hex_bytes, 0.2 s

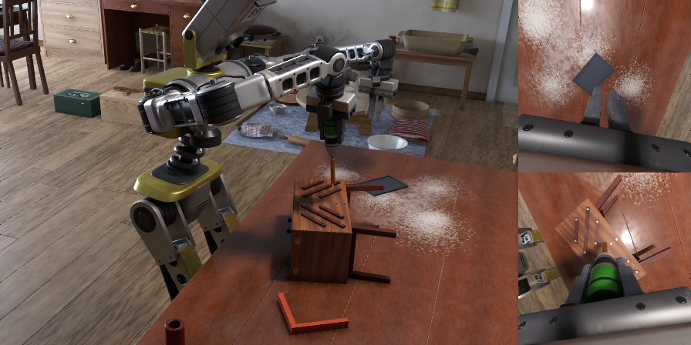R 194 540 1417, 12 97 21, 86 0 -50, 37. L 379 620 1816, -1 100 0, -87 0 50, 12. Base. Camera 885, 1 41 91, 100 -2 0

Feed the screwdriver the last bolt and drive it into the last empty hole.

66D86A79081C709806FFF7FA8047FC800800800E51800800800
